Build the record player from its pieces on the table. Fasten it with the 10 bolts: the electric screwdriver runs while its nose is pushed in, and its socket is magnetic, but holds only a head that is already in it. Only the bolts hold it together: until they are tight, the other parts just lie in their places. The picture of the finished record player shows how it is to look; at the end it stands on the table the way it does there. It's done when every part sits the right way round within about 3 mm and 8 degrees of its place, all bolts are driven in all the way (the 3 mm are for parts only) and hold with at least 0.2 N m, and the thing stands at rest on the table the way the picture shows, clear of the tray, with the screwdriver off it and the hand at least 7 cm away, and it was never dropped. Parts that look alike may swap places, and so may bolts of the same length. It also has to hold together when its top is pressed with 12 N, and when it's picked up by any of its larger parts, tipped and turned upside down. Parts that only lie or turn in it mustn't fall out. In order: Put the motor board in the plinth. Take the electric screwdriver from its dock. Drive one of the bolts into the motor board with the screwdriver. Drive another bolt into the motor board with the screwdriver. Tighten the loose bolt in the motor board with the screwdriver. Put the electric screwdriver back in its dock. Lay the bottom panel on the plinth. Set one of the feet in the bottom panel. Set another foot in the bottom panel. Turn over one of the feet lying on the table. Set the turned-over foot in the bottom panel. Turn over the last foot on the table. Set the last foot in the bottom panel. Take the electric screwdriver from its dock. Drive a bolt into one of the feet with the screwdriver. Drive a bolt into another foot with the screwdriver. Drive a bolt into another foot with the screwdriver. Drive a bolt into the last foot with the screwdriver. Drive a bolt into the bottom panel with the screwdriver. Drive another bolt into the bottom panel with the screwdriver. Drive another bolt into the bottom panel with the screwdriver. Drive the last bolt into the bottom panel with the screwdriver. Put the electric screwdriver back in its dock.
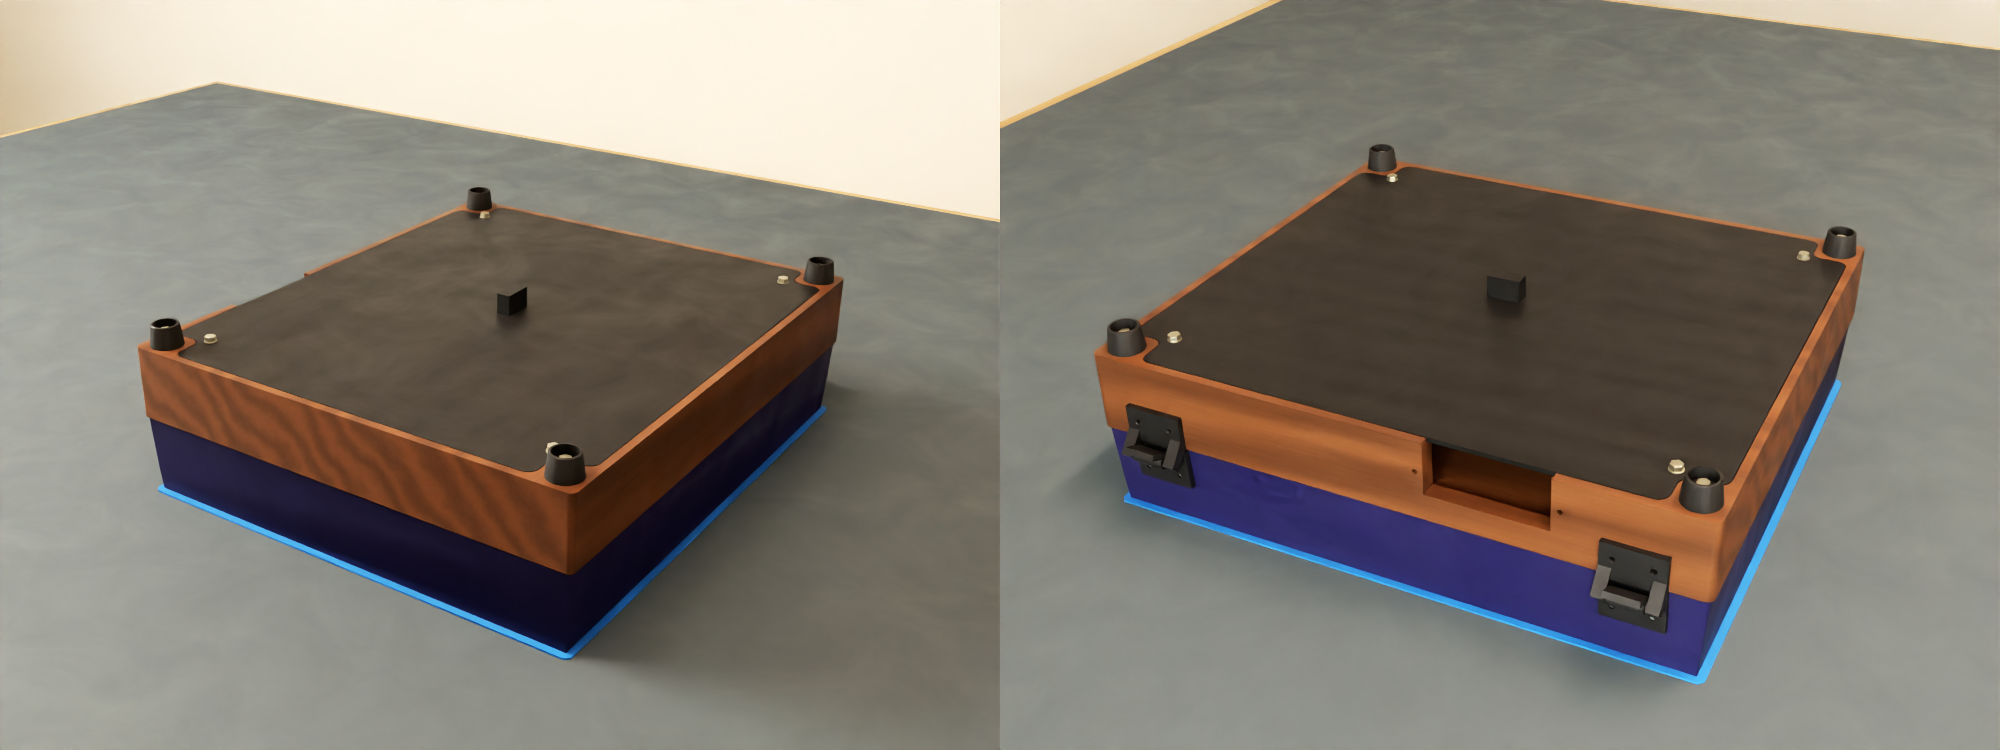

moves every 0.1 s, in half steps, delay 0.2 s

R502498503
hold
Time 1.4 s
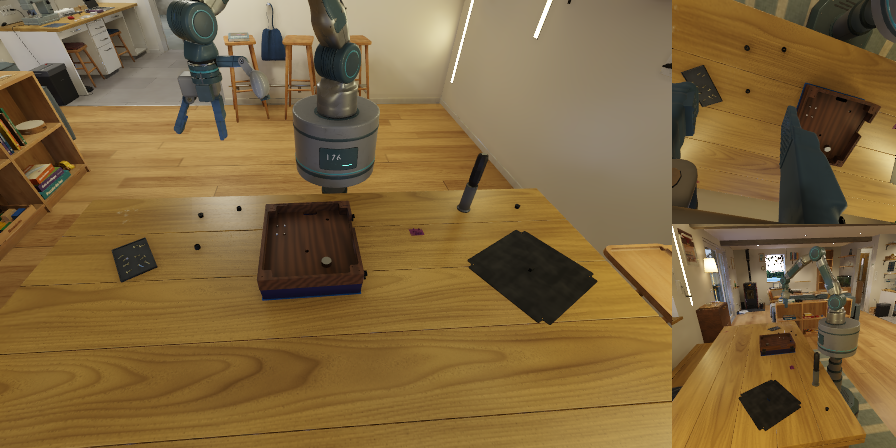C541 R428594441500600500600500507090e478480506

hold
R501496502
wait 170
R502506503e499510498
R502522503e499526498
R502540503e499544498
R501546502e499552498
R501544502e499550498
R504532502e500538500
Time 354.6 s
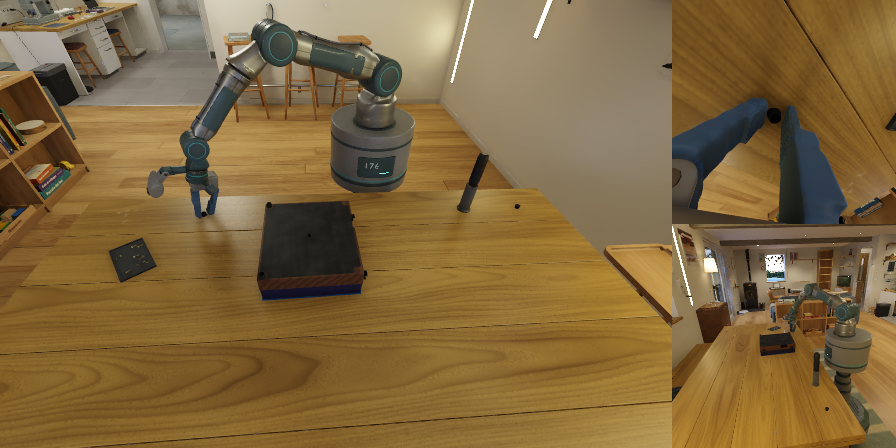C541 R388675456484598490419481445022e461549499

R501504502
R501504502
R501496502
hold
hold
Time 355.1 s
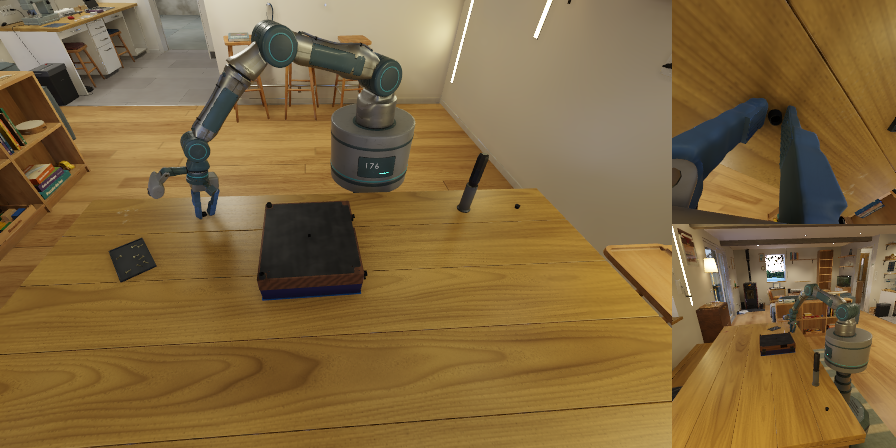C541 R388676456484598489419481445022e461550499

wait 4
R501498502500500500490
hold
hold
R502498503
hold
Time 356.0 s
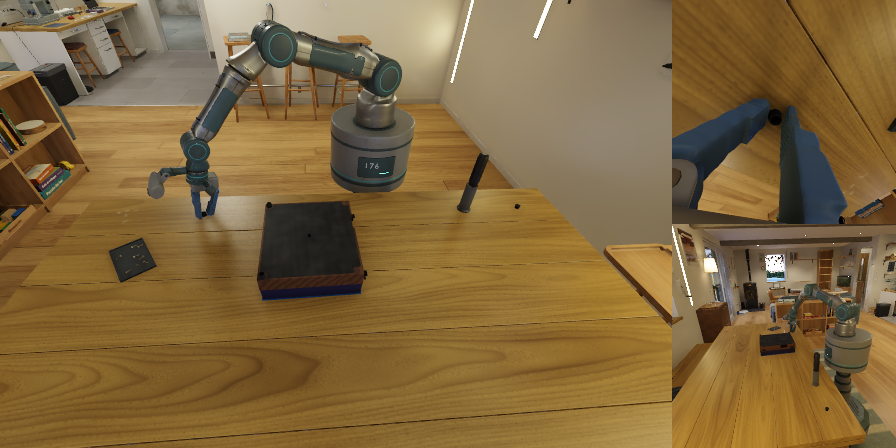C541 R388676456484598490419481445015e461550499

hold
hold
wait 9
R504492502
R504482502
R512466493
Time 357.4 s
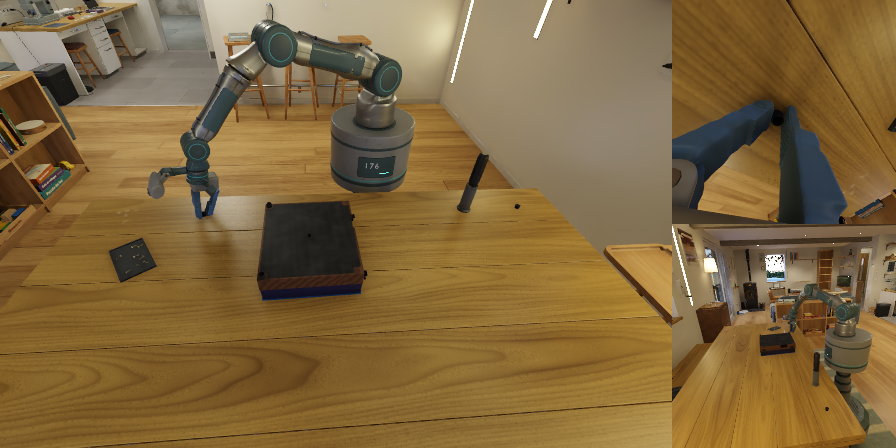C541 R388676456484598490419481445015e461549499

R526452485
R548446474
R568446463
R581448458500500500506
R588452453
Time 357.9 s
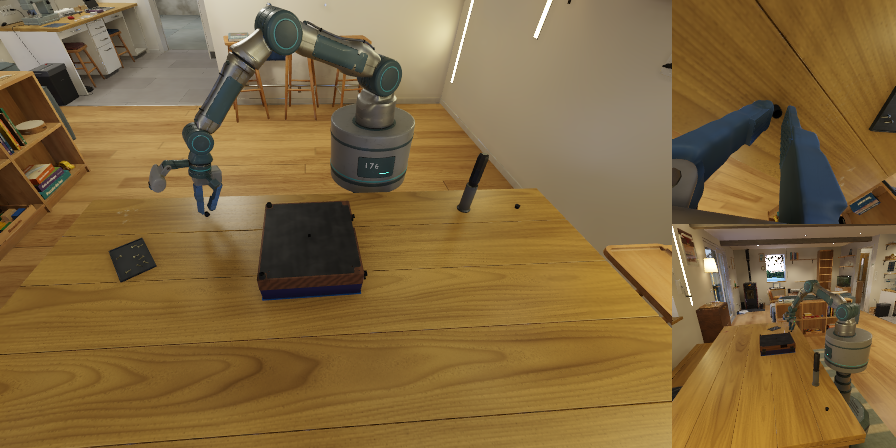C541 R397665451484598489419480445015e467538497

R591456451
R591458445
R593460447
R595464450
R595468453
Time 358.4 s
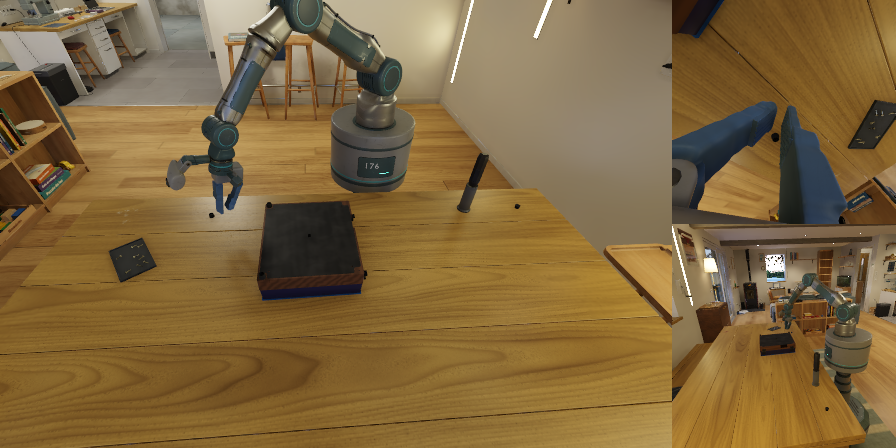C541 R420655438483598489419480445011e482525491

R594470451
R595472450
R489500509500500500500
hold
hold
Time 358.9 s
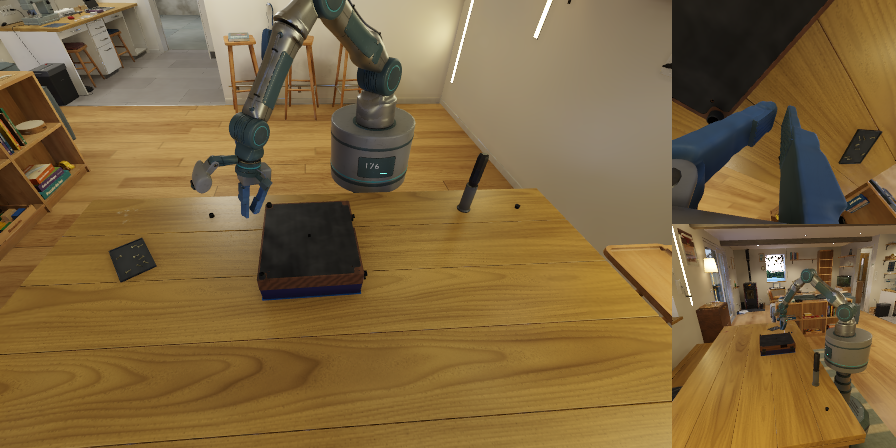C541 R441648426483598490419480445011e493519486

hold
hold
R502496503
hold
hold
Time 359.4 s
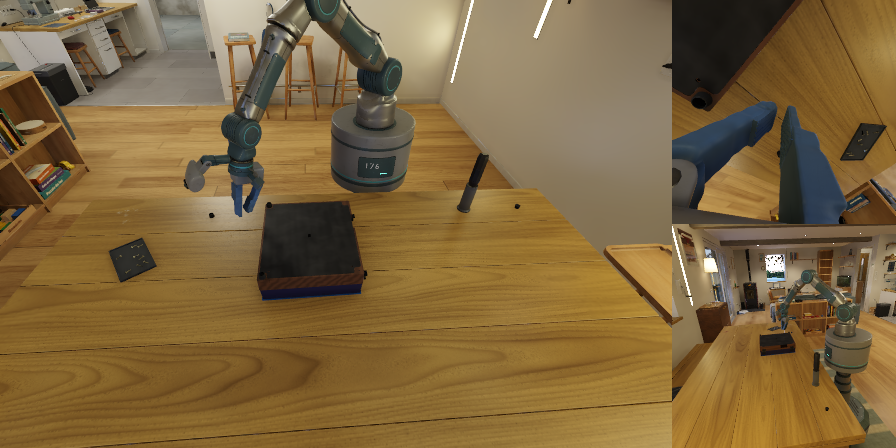C541 R433651430483598490419480445011e490520488

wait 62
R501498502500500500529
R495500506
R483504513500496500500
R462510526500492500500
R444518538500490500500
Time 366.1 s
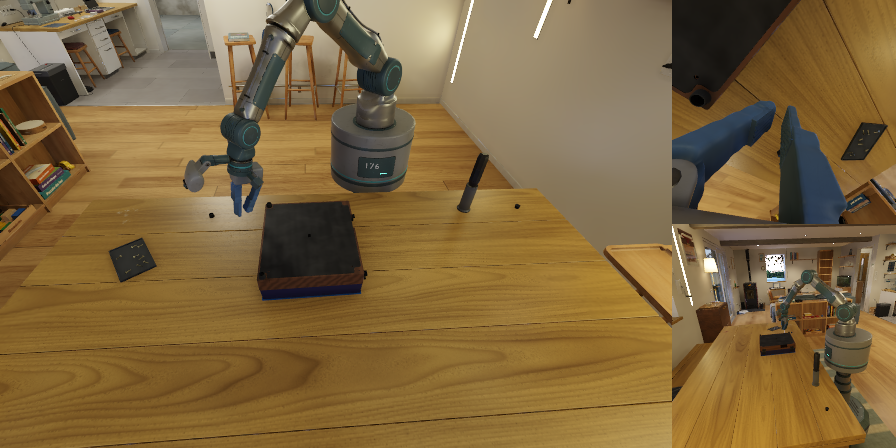C541 R431651432483598490419480444041e488521488

R426524552502486499500
R417526559502484499500
R412528560500484500500
R414528558498484501500
R421526555498484501500
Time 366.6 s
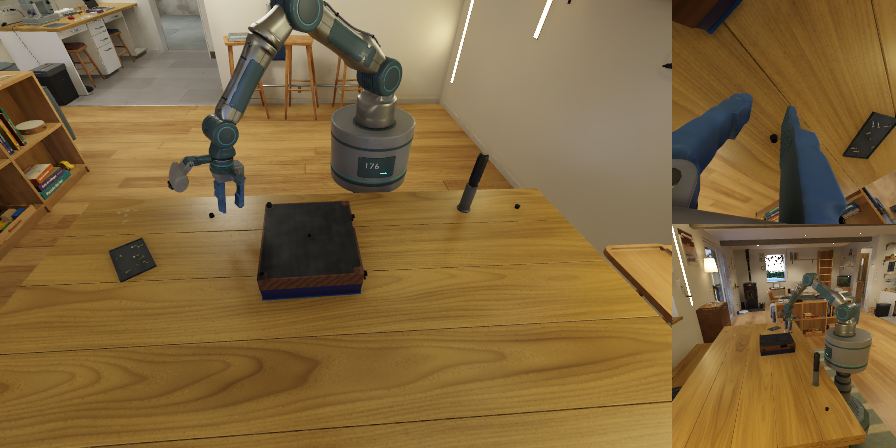C541 R414657442486598489426482436040e479527493

R429520552498484501500
R443514541498488501500
R460508530498492501500
R479504516
R492498506
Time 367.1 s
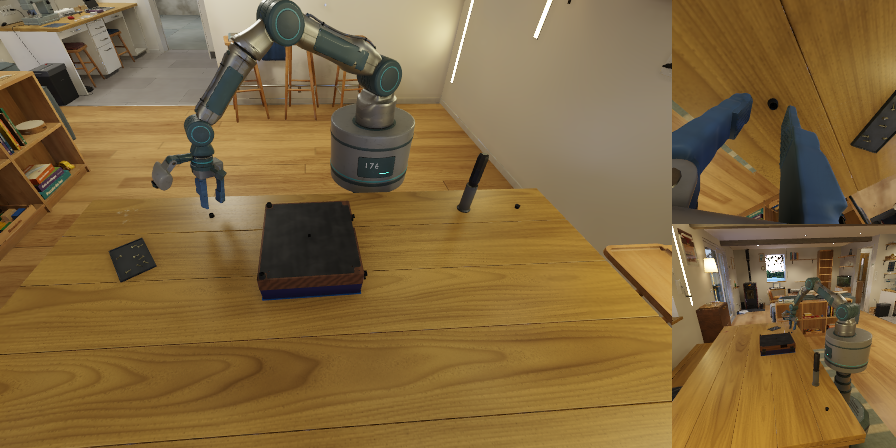C541 R395664455488598486435481426040e465537501

R500496503
hold
hold
hold
hold
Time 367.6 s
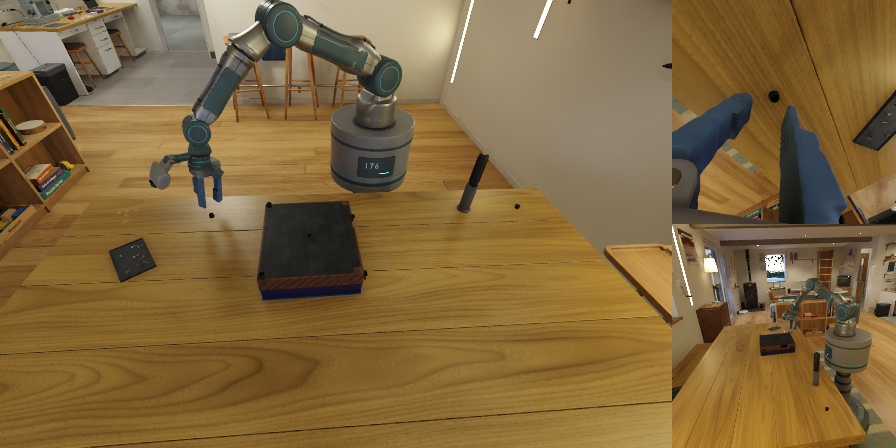C541 R394664456487598486435481426040e465538502

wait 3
R503500500498500501482
R504508499
R509518498497500502500
R511528494495500504500
R509534496
R506532498
R503526500
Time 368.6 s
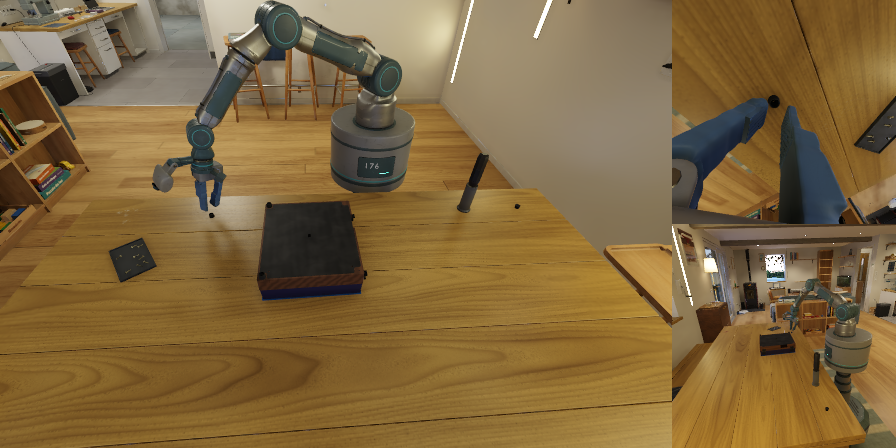C541 R395669455486598483436478427022e464540500

R503516500
R503508500
R503502500
hold
hold
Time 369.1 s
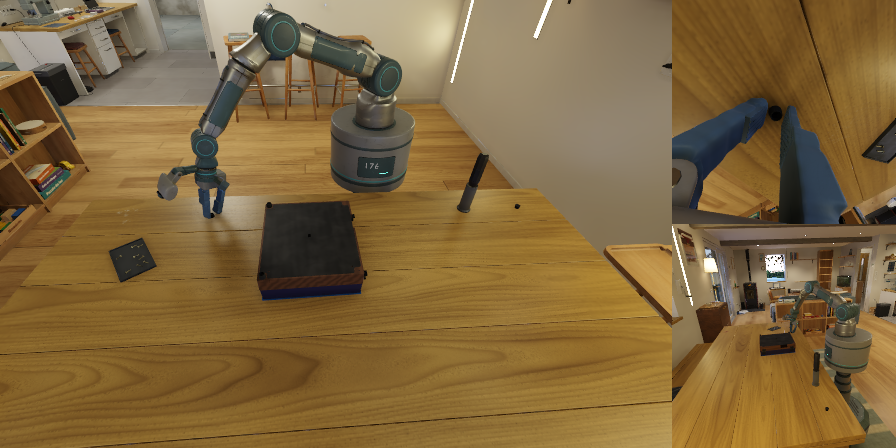C541 R396674454485598483436478427022e463543500

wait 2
R502498503
R501500502
R500502503
R501504502
R501504502
R501502502
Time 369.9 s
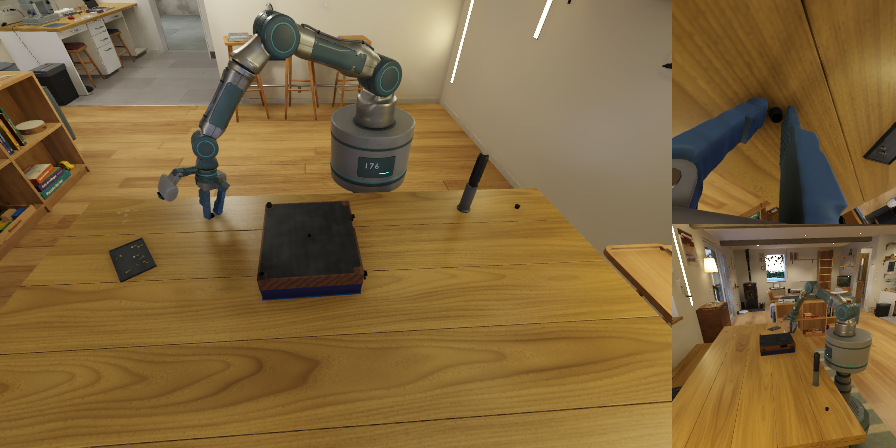C541 R396675454485598483436478427022e463544499

R500502500
R501496502
hold
hold
hold
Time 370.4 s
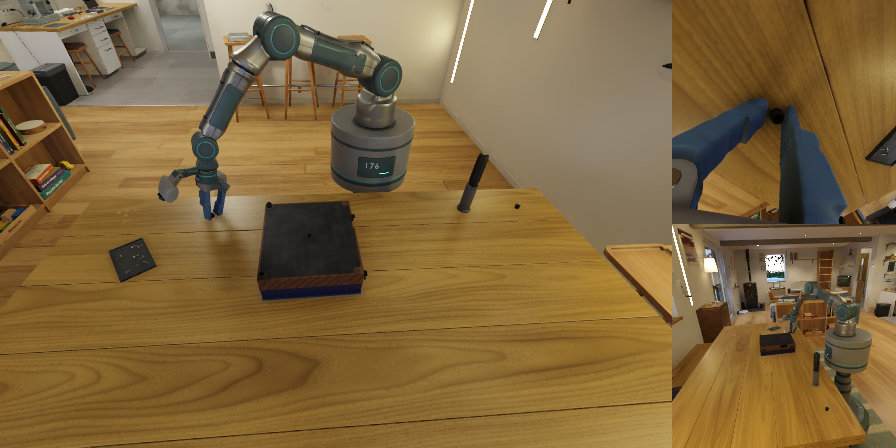C541 R396676454486598483436478427022e463544499

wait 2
R501498502498500501489
R502498503
R502500503
R502500503
hold
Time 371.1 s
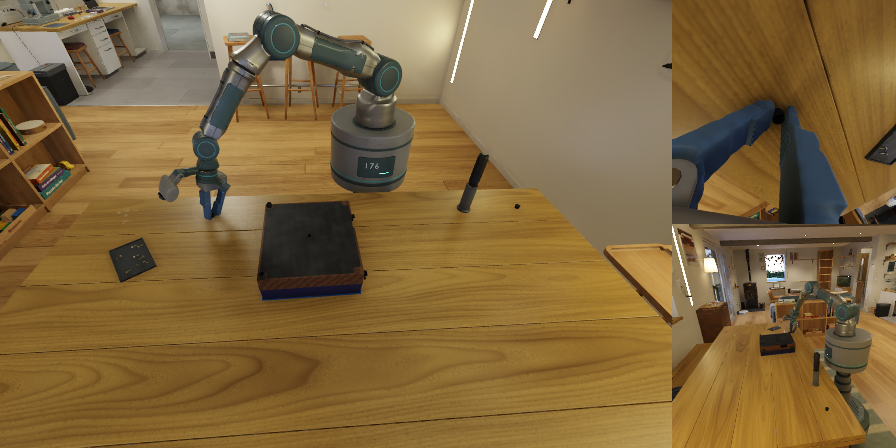C541 R396676455485597483436477427014e463544500

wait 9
R502498503
R502488503
R502474503
R503464500
R503466500
R503480500
hold
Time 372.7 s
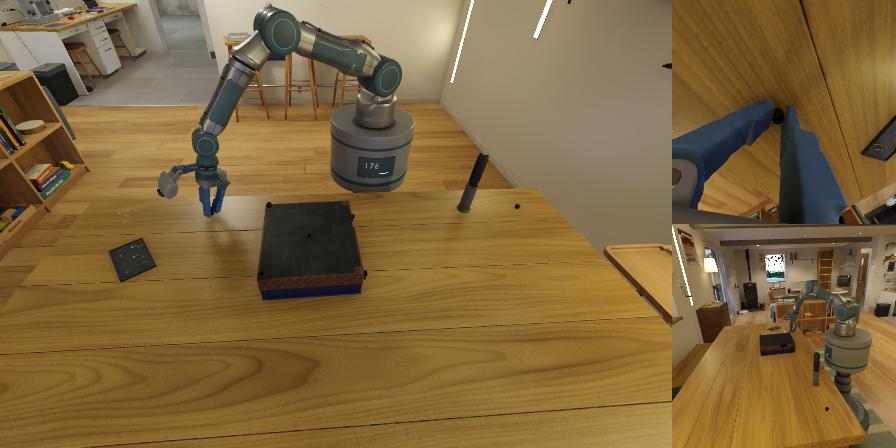C541 R396672455485597483436477427014e464541500

hold
R501496502
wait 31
R501496502
R503488500
R506480501
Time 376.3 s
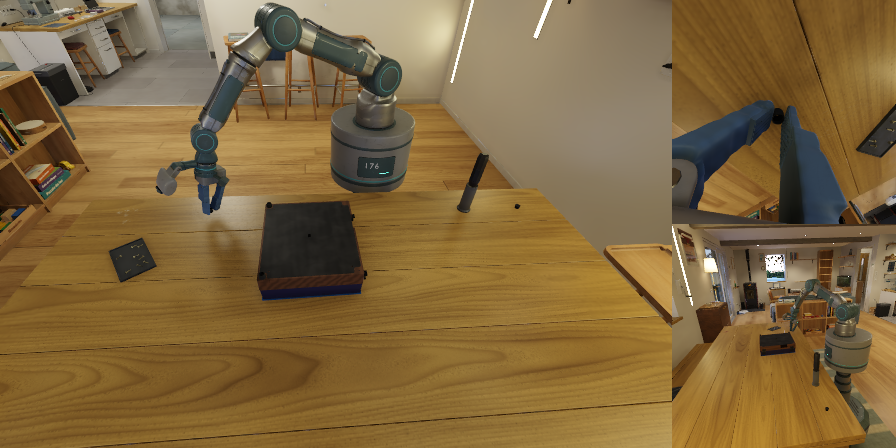C541 R396670455485597483436477427014e464540500

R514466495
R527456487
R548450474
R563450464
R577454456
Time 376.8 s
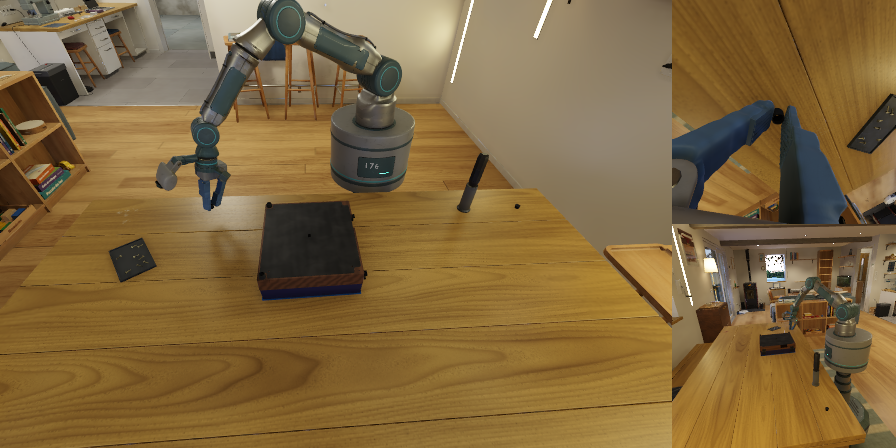C541 R401662451485597483436477427014e469532500

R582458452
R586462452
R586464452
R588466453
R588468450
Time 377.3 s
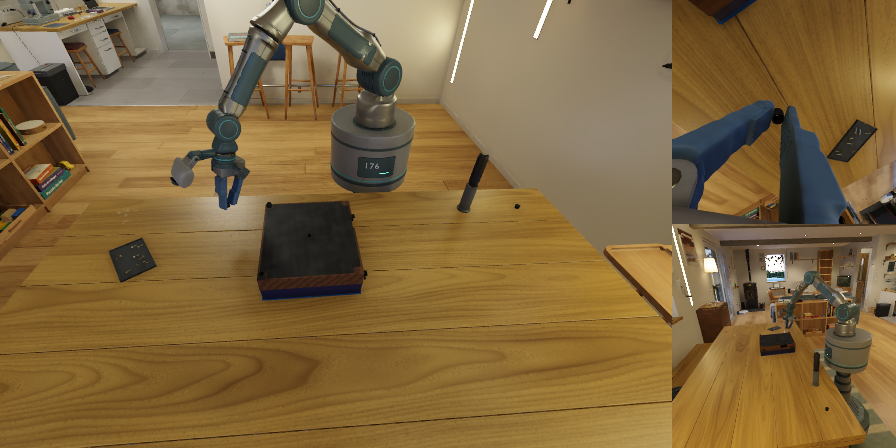C541 R420653440484597483436477427014e480523495

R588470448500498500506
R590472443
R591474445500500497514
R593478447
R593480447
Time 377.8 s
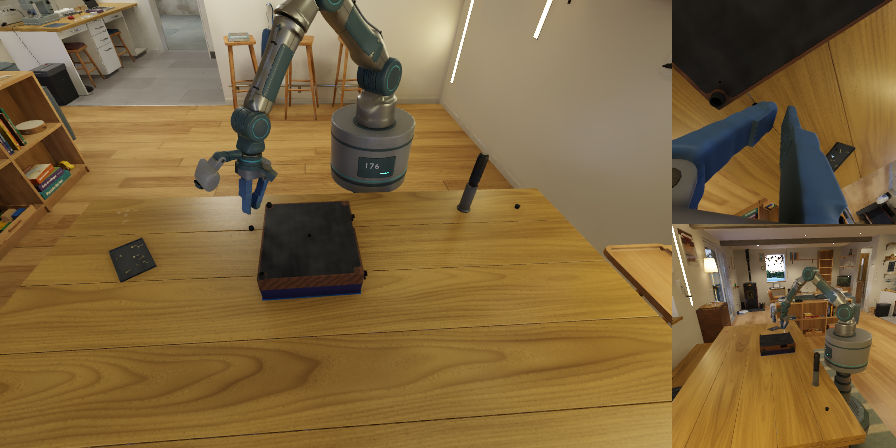C541 R444645425485597483436477427011e496514488

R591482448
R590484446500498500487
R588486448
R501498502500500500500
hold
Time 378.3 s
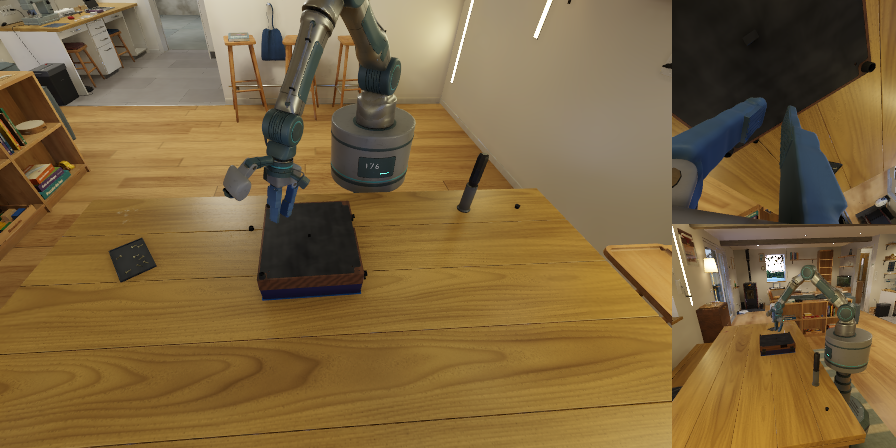C541 R467641411485597484436478426012e509512482

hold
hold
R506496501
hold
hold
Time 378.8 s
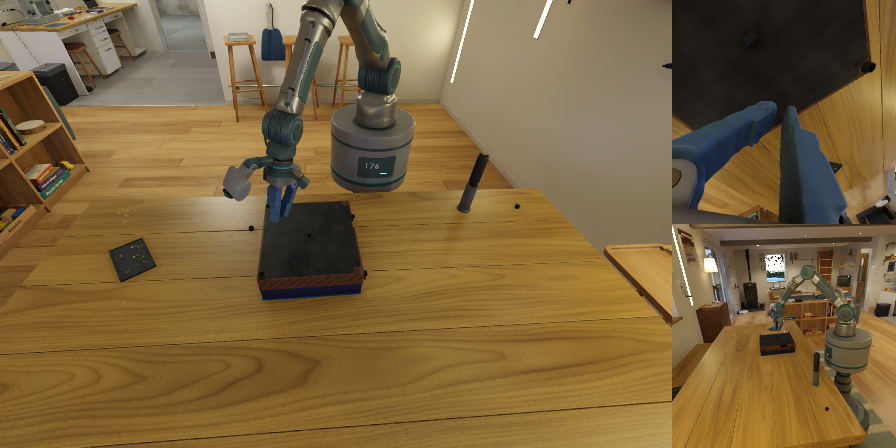C541 R463642413485597483436478426011e507512484

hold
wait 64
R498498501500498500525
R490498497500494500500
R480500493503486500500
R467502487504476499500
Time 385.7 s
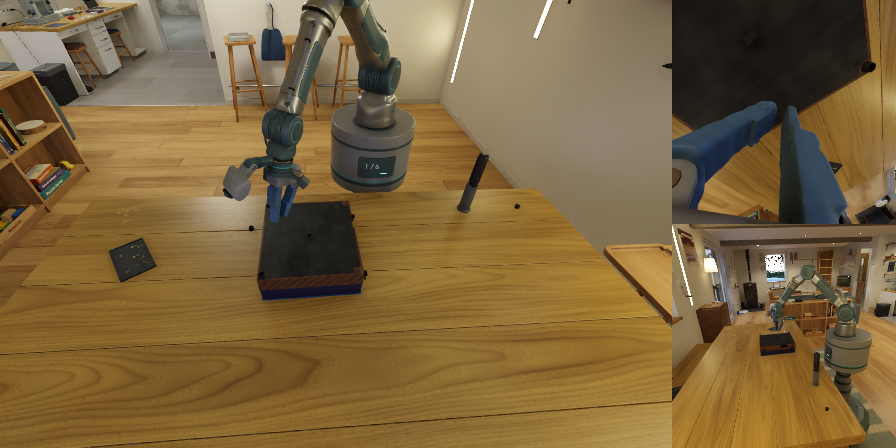C541 R462642414485598483437478426011e506513483

R459504486507470500500
R451508489507464500500
R452510496506462498500
R452510504505462496500
R456512508503462498500
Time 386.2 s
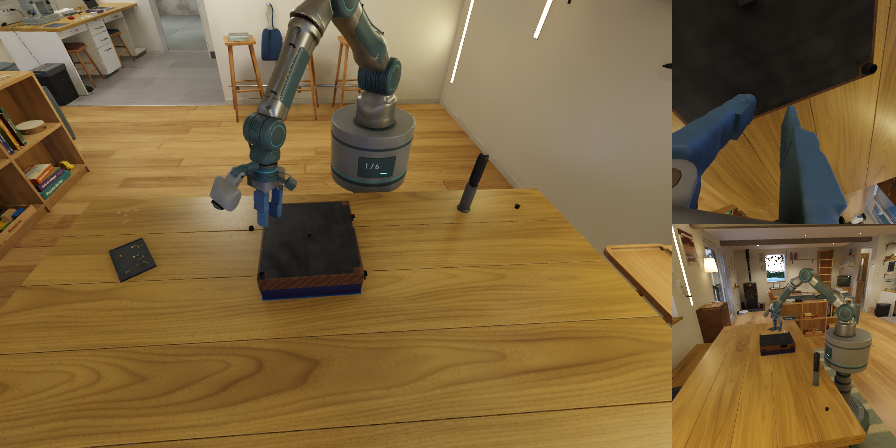C541 R454644411489598486454482413036e501518481

R458514514503460498500
R462516519500460497500
R465520524500460497500
R470520530499460498500
R477522535498460497500
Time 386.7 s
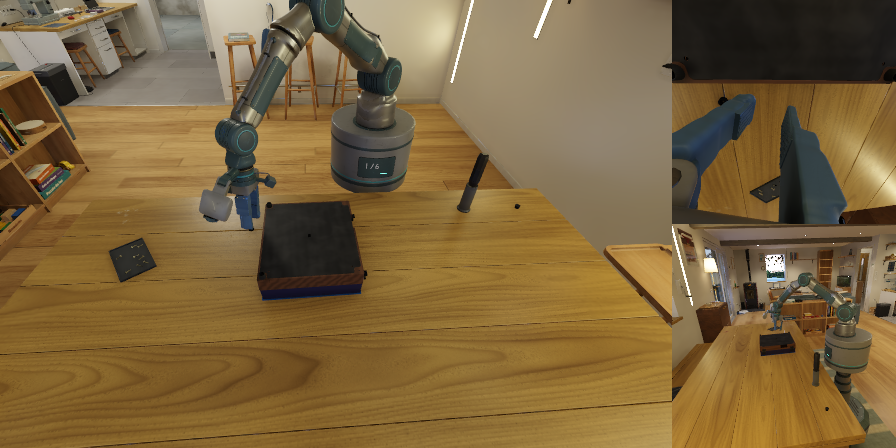C541 R441648413498599487490487401036e490527481

R482520542498462497500
R485522547495462496500
R490524550495462496500
R494526555493460498500
R498528557494462499500
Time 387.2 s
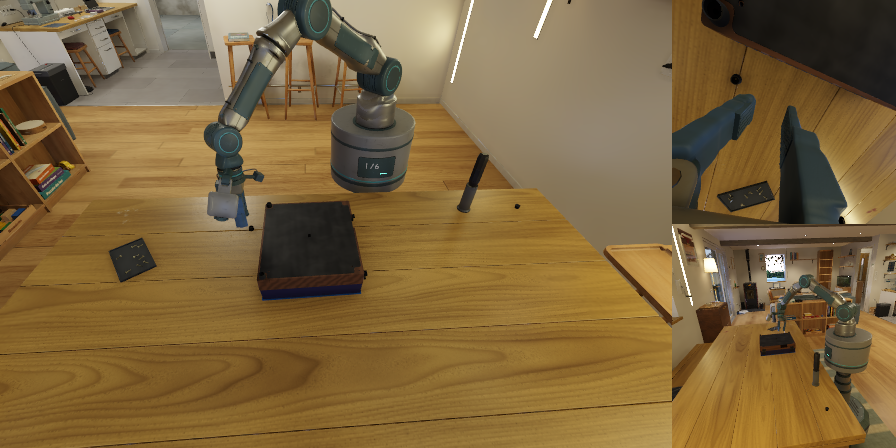C541 R435655423506599485524484404036e482530486

R501526557493466500500
R505522549494472499500
R506516538494480499500
R507510525497488500500
hold
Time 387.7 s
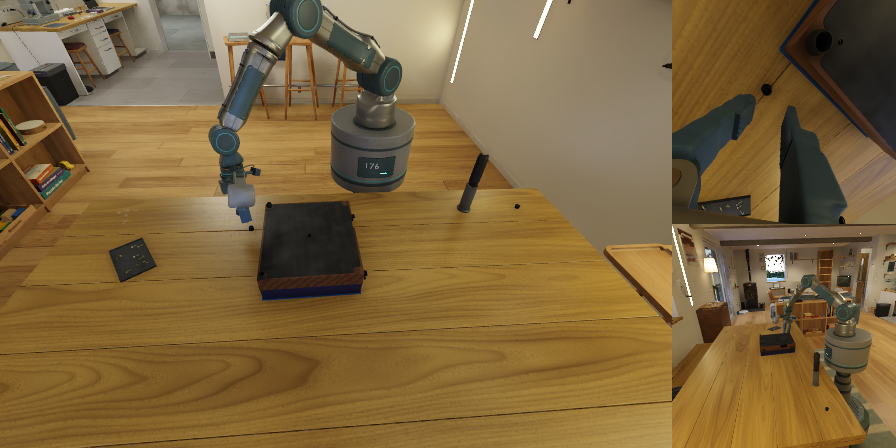C541 R435662436511598482551478417036e477530491

R502496503500498500500
R501496502
hold
hold
hold
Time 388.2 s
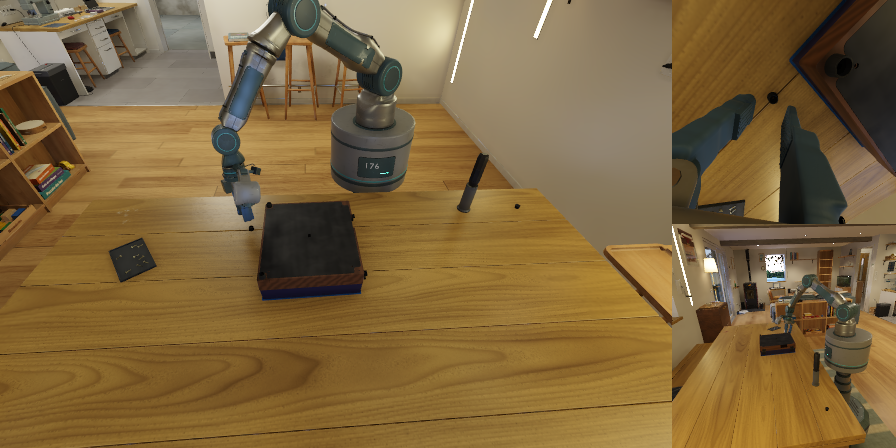C541 R435663438512597481554477419036e477530492

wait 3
R504500502500500500486
R506508501
R507520502
R508532504
R509540506500500500500
R508538504
R502530503
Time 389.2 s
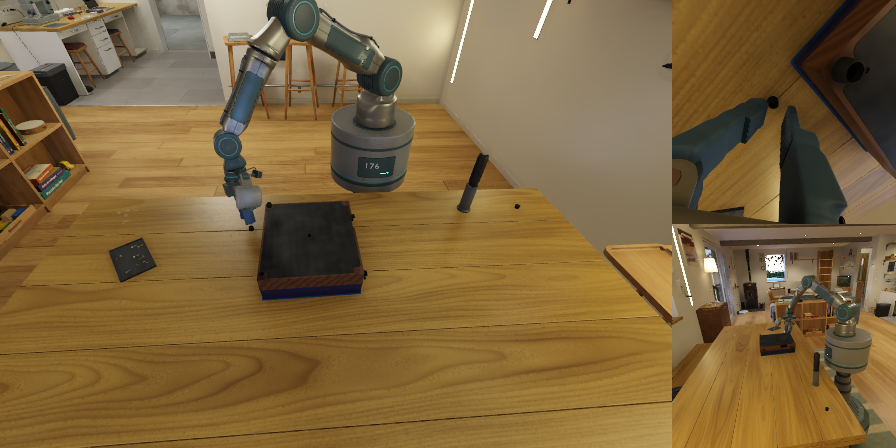C541 R437668438513597481554477419022e476533490

R501518504500500500500
R501510504
R501502502
hold
hold
